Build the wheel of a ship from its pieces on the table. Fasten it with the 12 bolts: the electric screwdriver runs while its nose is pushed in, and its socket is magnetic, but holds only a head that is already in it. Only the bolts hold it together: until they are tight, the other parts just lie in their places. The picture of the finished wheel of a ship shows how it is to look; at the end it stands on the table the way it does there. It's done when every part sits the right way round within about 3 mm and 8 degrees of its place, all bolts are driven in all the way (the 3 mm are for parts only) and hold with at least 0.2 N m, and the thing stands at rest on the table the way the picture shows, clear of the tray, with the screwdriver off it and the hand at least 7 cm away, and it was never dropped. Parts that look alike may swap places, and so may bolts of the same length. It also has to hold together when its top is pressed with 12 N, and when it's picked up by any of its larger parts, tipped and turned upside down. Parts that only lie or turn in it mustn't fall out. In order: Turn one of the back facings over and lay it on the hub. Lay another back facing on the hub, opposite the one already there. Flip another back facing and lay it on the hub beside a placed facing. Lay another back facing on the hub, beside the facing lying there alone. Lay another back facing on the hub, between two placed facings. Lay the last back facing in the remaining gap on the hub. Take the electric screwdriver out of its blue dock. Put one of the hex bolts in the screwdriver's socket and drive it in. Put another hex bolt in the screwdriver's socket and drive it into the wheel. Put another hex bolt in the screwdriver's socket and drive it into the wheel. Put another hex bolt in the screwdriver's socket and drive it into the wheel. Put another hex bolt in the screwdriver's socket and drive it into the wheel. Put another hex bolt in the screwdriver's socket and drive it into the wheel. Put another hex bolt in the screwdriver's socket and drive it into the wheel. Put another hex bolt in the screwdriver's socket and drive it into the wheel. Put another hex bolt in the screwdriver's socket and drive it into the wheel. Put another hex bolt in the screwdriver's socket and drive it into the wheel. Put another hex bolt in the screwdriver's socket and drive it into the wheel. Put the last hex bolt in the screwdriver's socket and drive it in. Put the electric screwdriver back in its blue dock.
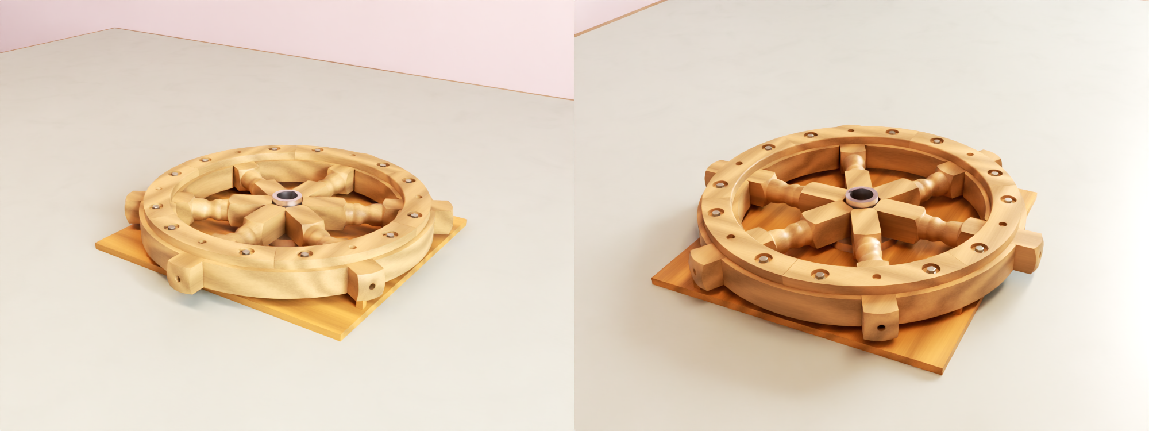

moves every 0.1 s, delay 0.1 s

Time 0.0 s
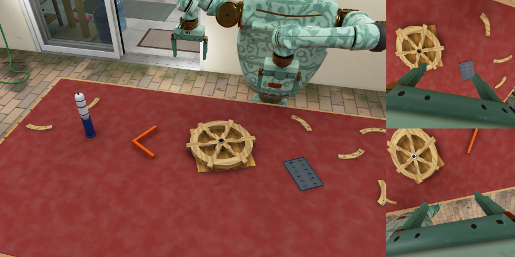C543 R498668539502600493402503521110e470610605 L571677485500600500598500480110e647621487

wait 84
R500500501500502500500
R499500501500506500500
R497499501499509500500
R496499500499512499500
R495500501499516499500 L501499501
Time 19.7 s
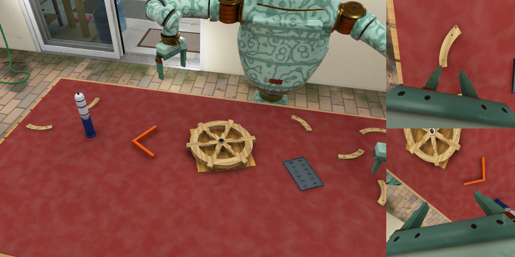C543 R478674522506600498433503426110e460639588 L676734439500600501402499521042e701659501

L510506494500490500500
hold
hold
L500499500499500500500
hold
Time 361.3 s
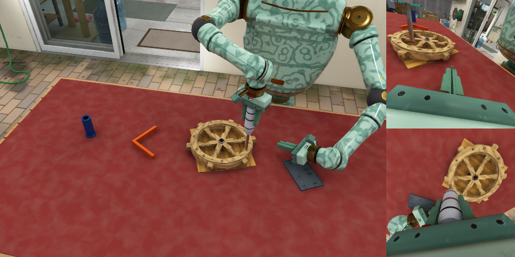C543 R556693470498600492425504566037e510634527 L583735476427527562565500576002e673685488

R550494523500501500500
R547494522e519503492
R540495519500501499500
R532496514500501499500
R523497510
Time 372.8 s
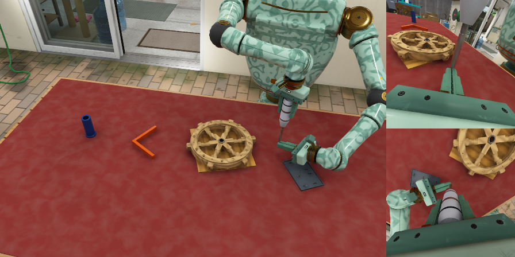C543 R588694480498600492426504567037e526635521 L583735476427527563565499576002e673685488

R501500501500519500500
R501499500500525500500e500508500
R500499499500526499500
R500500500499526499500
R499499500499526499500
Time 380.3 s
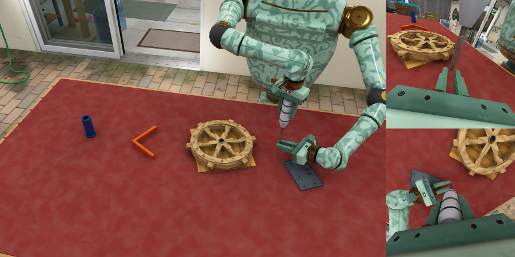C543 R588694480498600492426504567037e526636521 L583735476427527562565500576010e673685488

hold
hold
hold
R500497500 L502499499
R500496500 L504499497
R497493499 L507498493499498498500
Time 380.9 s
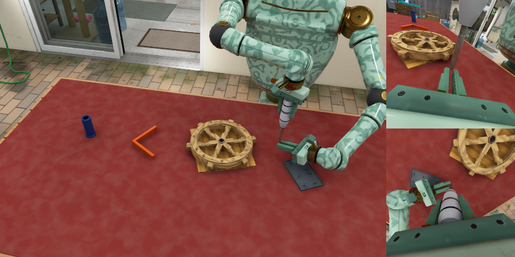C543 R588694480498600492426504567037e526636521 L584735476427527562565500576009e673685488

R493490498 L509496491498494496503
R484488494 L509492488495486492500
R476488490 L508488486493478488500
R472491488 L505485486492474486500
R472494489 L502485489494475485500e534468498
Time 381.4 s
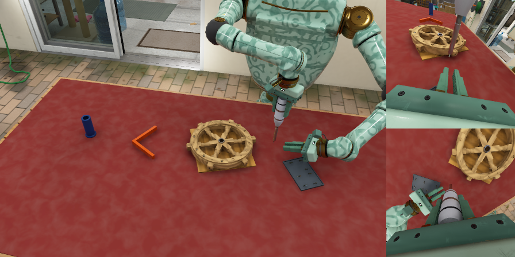C543 R580690477498600492426504567037e523633522 L589732469419543541545499589012e686680489

R473495489 L501485490496476486500e522457489
R474495489 L501485491497477487500e512451485
R479496492 L502487494498480489500
R484498495 L502490496500484491500
R486499495 L502492497501486492500e493466488
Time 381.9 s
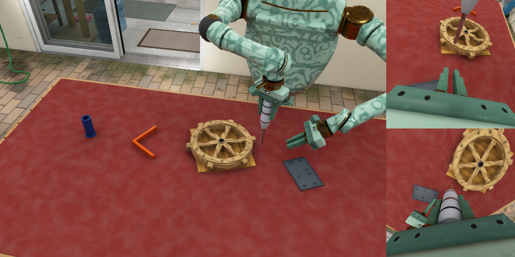C543 R567688472498600492426504567037e517631524 L591725464423563505506499600012e696660484

R485499494 L502492497501486493500
R485499495 L502491497501486493500e498489497
R484499495 L502491496501485491500
R475501490 L503485493503475487500
R464505484 L505479491506464482500
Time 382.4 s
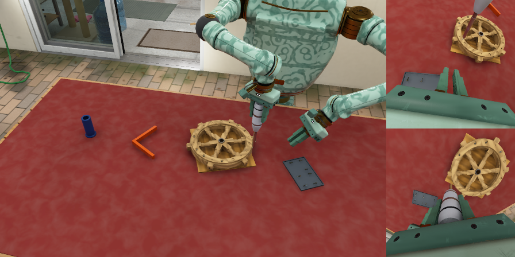C543 R559689468498600492426504567037e514632526 L594721463434575487479498598012e694650481

R461509484 L506474490508458481500e469482484
R466510487 L507473491511456483500
R476508491 L508477490513456486500
R485506495 L509482488515457488500
R493502498 L509489484516457491500
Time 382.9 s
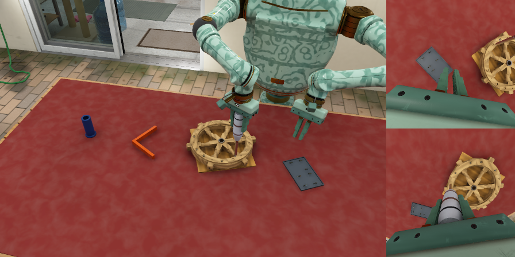C543 R542694461498600493426504567037e511634527 L599708459478593470417498556012e681643475

L507495482515457494500
R501498500 L506504483514457497500
L505513486514457499500
L503520491512457501500
R500498501 L502524495510457503500
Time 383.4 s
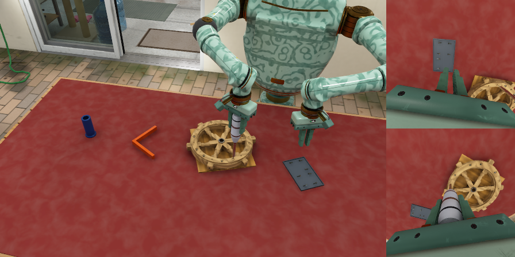C543 R541695461498600492426504567037e511635527 L602710454502599490402499480012e669643473

L501527497508458504500
L500528497506458505500e500524503
L499529496504458505500
L499529496503457505500
L499529496502457505500
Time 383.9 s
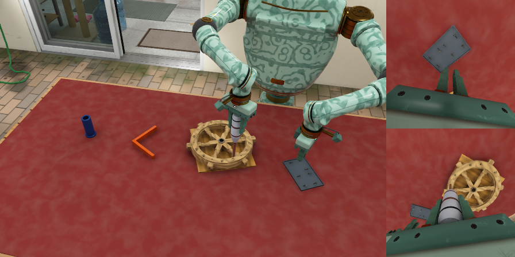C543 R541695461498600492426504567037e511635527 L599724453497600502445500416012e667656474

L499528496501458504500
L500526496500462503500
L501522496499467502500
L501515497499476502500
L500510499499484501500
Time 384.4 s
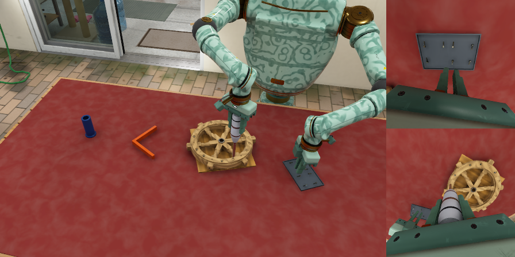C543 R541695461498600492426504567037e511635527 L597738450491600499511500401012e668668478

L500504500500492501500
hold
L501499500500500500500
hold
hold
hold
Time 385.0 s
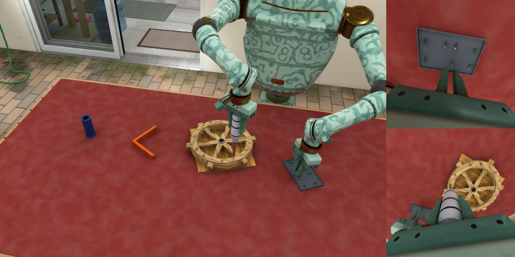C543 R541695461498600492426504567037e511635527 L596740449490599498521500402012e668671479

hold
hold
hold
hold
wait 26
R501499501 L500500501
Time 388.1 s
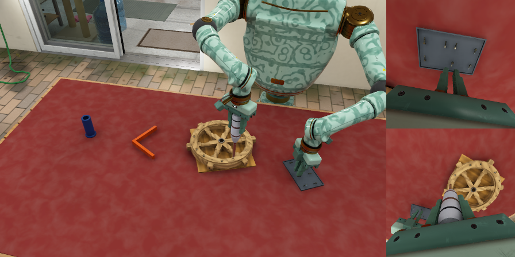C543 R541695461498600492426504567037e511635527 L596740449490599498521500402012e668671479

R501501501 L500503500
R501503502 L500505500
R500504502 L500508500
R500504501 L501509500499499500500
R500504501 L501508500
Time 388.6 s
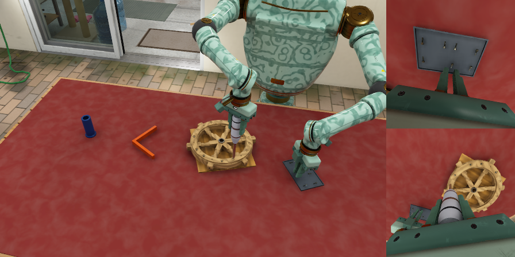C543 R541697461498600492426504567037e511636527 L596743449490599498521500402012e667672479

R501503501 L500506500
R502500501 L500504501
L500503501
R500498502 L501502501
R499498503
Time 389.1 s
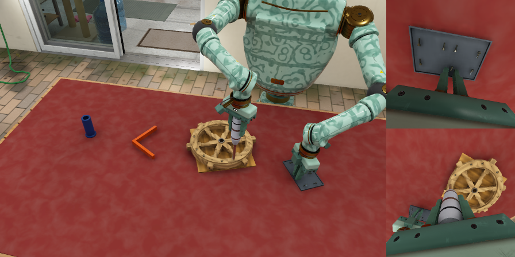C543 R541698461497600492426503567037e511637527 L596746449490599497522499402012e666674480

R498498501
R499498499501500499500 L501501501500500500488
R502498498
R503498499
R503499502
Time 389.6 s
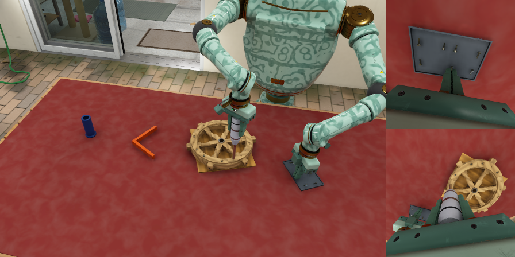C543 R541698461498600493426504567037e511637527 L596746449490599497522499402002e666674480

R501499504
R498498504
R497498502
R498498498
R501499497
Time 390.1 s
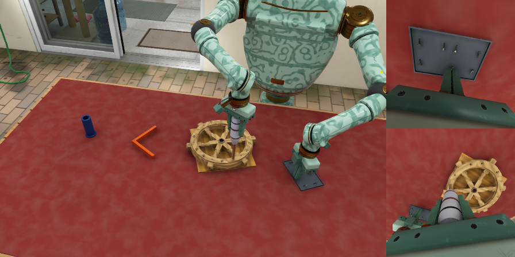C543 R540698462499600492426504567037e510637527 L596746449490599497522499402002e667674480

R502498500
R502498503
R500499502
hold
hold
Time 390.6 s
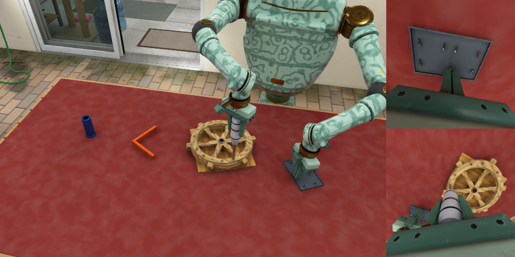C543 R541699461499600492426504567037e511637527 L596746449490599497522499402002e667674480

R501498501
hold
hold
hold
hold
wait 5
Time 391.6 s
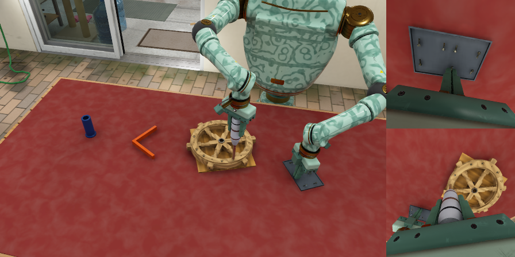C543 R541699461498600492426504567037e511637527 L596746449490599497522499402002e667674480

hold
hold
hold
hold
hold
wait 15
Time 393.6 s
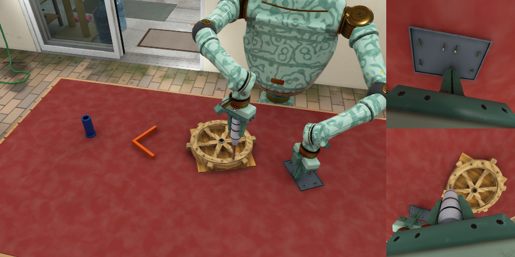C543 R541699461498600492426504567037e511637527 L596746449490599497522499402002e667674480

hold
hold
hold
L500501501
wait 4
L500500501
R500499501 L500498501
R500500501 L500495500500502500500
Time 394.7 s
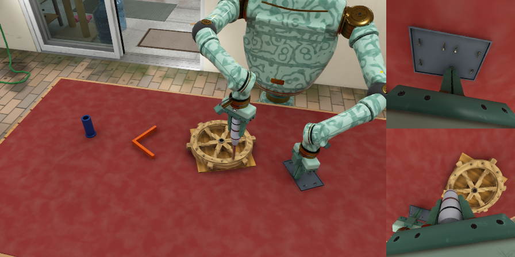C543 R541699461498600493426504567037e511637527 L596746449490599497522499402002e666674480

R500501501 L499490498500505500500
R500502501 L498486494500511500500
R501502501 L497483490500519499500
R501502501 L495481485500527498500
R501503501 L493478481500535498500
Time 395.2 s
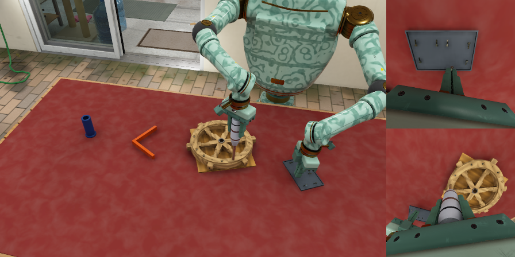C543 R541700461498600492426504567037e511638527 L596740446490600499501500400002e665670478

R500503501 L493477478499540497500
R500503501 L493477477498542496500
L492477476497543495500
R501503501 L492477475495543495500
L492479477493543495500
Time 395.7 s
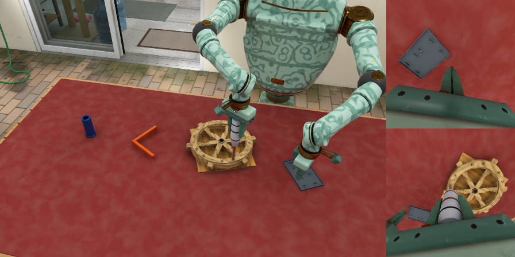C543 R541700461498600492426504567037e511638527 L594727433498600501427500431002e648656474

L493482484492543495500
L492485493490543496500
R501503501 L491489504488543497500
L491494514487543499500
R501503501 L491498522487543501500
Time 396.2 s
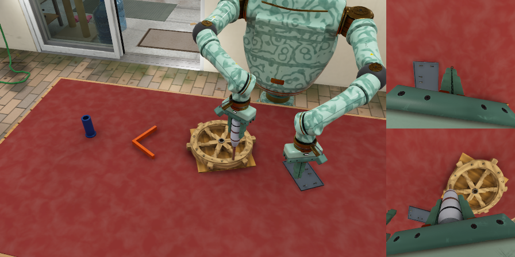C543 R541701461498600492426504567037e511638527 L592721428500599484400499496002e647651473

L491503527487542504500
L493507529486542506500
L494509530486542509500
R501503501 L495511531487542512500
L496513532489543515500
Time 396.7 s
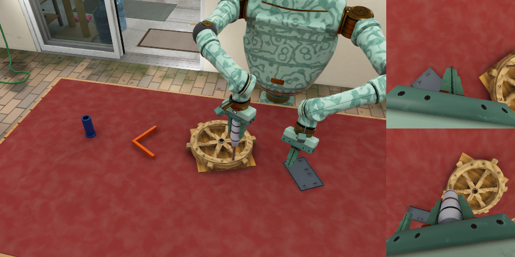C543 R541701461498600492426503567037e511638527 L588724440471590469427500568002e667652473

L497513533490543519500
R500503501 L498511532493539519500
L499508525496530517500
L499506519499523514500
L500505516499520512500
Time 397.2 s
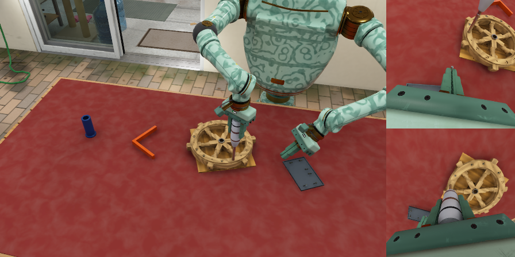C543 R541701461498600492426504567037e511638527 L585730454431572491486498599002e685660479

L500505516499520511500
L500505518501522513500e506539518
R501503501 L501505522503524515500e501546522
L502505524503525516500e493543520
R500503501 L502506525505527517500e481537515
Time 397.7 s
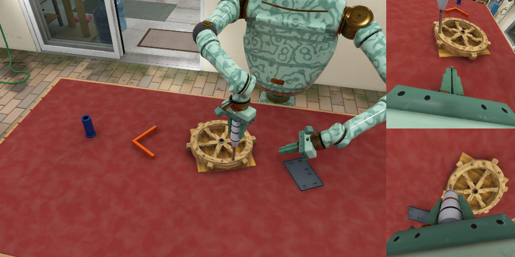C543 R541701461498600492426503567037e511638527 L584733464419554523526498596002e688674486

L503508528507529517500
R500504501 L503506526508526515500
L502503519507519510500
L501502510504511505500
L500501504501505502500
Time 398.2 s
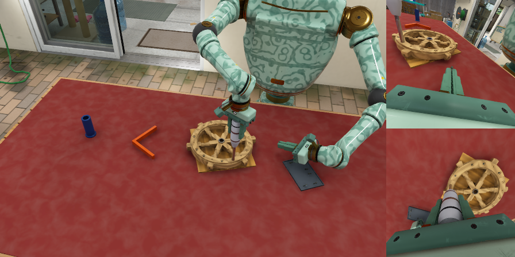C543 R541701461498600492426504567037e511639527 L584735476426528561563499578002e675686489

hold
R501503501
hold
R500504501
hold
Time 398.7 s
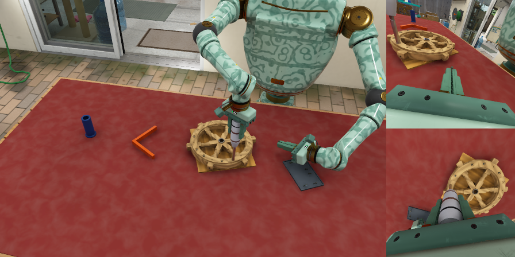C543 R541701461498600492426503567037e511639526 L583735477427527563565499576002e673686489

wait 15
R500502501
R500501501501498500500
R500498501501497500500
R500494501500497500500
R500493501
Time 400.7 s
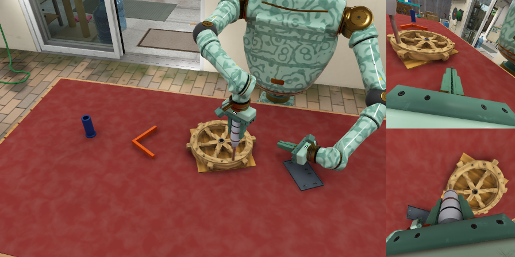C543 R541701461498600493424503565037e511638526 L583735476427527563565499576002e673686489

hold
hold
hold
hold
R500498501
hold
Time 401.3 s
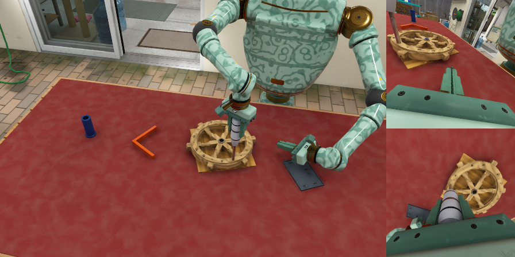C543 R541700461498600493423503564037e511637527 L583735476427527563565499576002e673686489

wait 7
R501497501
R501494501
R505490502
R511488506
R521487511
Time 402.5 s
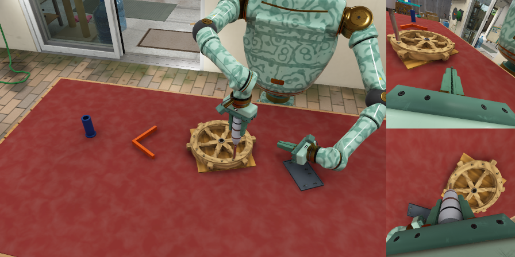C543 R542697462498600493423503564037e511636527 L583735476427527563565499576002e673686489

R531488516500501500500e501498500
R541490519
R547492522500501499500
R549492524500502500500
R549492526
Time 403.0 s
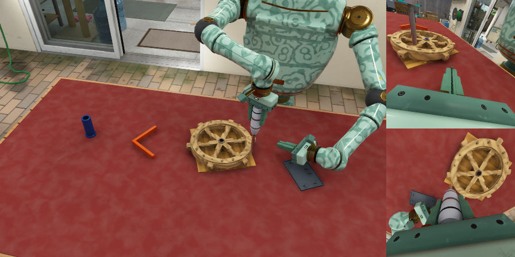C543 R562693471498600492425504565037e513635526 L583735476427527563565499576002e673686489

R547493524
R542493521500501499500
R534494516
R524496511
R514498507
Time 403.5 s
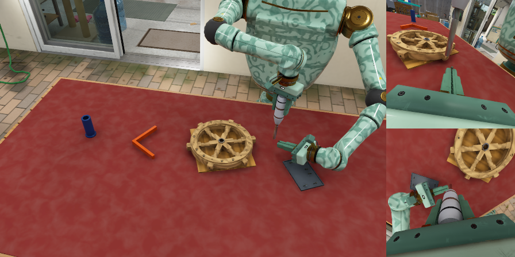C543 R583690481498600492426504567037e521633522 L583735476427527563565499576002e673686489

hold
R501498501
hold
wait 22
R501499501
R502501500
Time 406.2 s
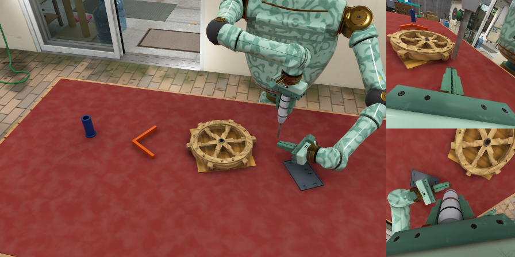C543 R585690482498600492426504567037e524633522 L583735476427527563565499576002e673686489

R503503499
R504504498
R504503498
R503502499
R502502499
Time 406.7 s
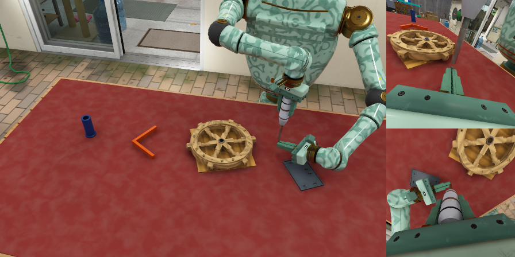C543 R587692481499600492426504567037e525634521 L583735476427527563565499576002e673686489

R501502500
R500502500
R500501501
R500500501500506500500
R500499500500516500500
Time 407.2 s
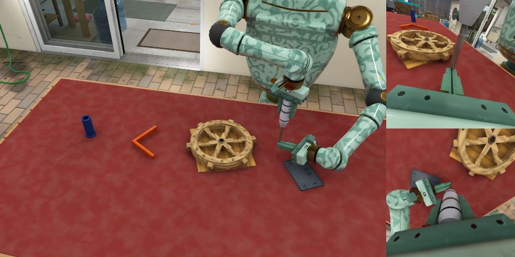C543 R588694480499600492426504567037e526636521 L583735476427527563565499576002e673686489

R501499500500524500500
R502499501500526500500
R502499502500526500500e500509500
R500499502500526500500 L500498501
R499499502500526500500
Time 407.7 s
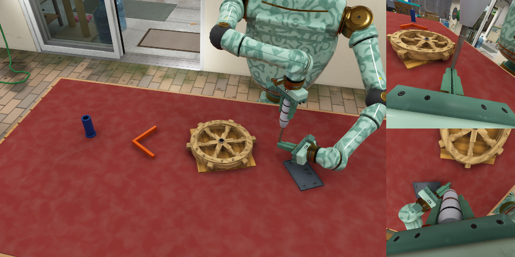C543 R588694479496600494458504590037e526638521 L583735476427528563565499576002e673686489

R499499501500526500500
R500499500500525500500
R501500500500525500500
R502500501500526500500
R502499502500526500500
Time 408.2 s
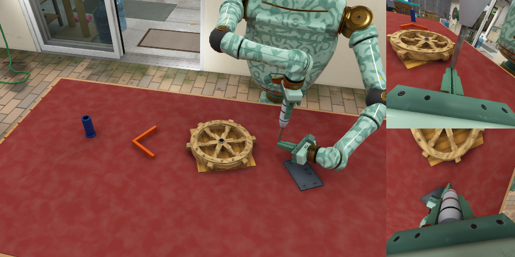C543 R588694478494600497504504600037e526641521 L583735477427528563565499576002e673686489

R501499502500514500500 L500498500
R499500501500492500500
R498500501500477500500
R498500500500474500500
R500500500500473500500e500498500
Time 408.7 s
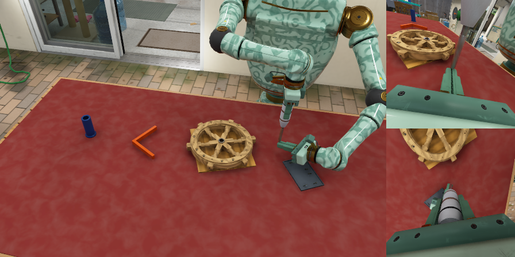C543 R588694478493600497511504599037e526641521 L583735476427528563565499576002e673686489

R501499500500472500500
R501499501499472500500
R500499501500472500500
R500499501500473500500
R500499500500474500500
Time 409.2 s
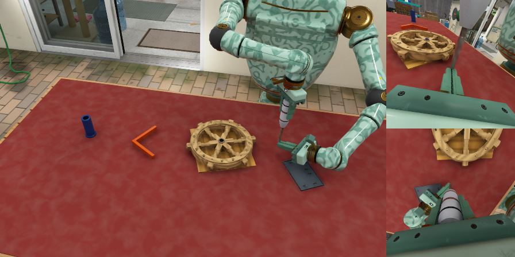C543 R588694479495600494461504592037e526638521 L583735476427527563565499576002e673686489

R500499500500473500500
R500498500500472500500
R500498501500480500500
R500499501499495500500
R500500501500504500500
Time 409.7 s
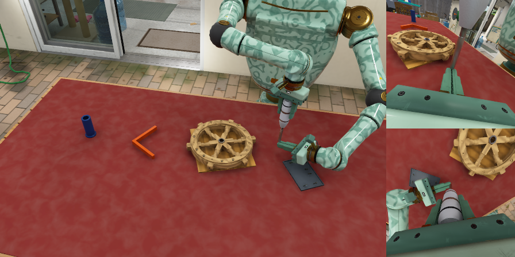C543 R588694480498600493424503565037e526635521 L583735476427527563565499576002e673686489

R500499501500504500500
hold
R500498501
R500497501
hold
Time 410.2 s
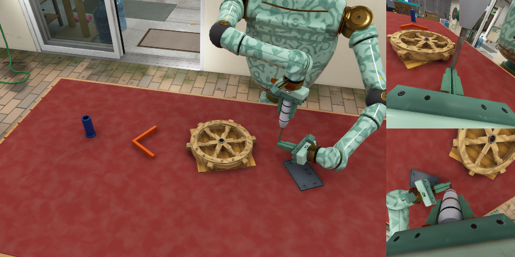C543 R588695480498600492426504567037e526635521 L583735476427528563565499576002e673686489

hold
hold
hold
hold
hold
hold
hold
hold
hold
hold
hold
hold
hold
hold
hold
R500497501
hold
hold
L500500501500500500500
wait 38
R500498500
R500499500
hold
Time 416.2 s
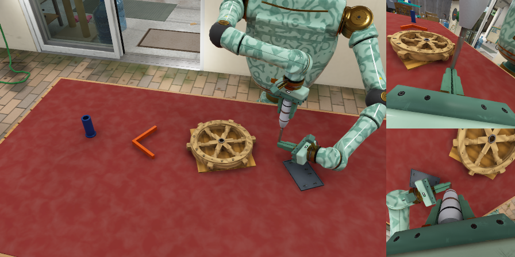C543 R588694480498600493426504568037e526635521 L583735476427527563565499576002e673686489

R500499501 L500500501500500500514
L500500501500500500508
hold
hold
hold
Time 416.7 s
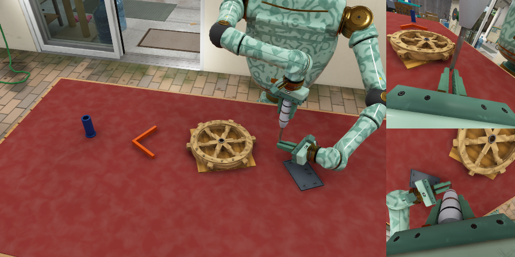C543 R588695480498600493426504567037e526635521 L583735477427527563565499576009e673686489

hold
L500499500
R500496501 L502499498
R499493500 L505499496
R494490499 L509499493498498498500
R486488497e490497503 L512498489496496495504
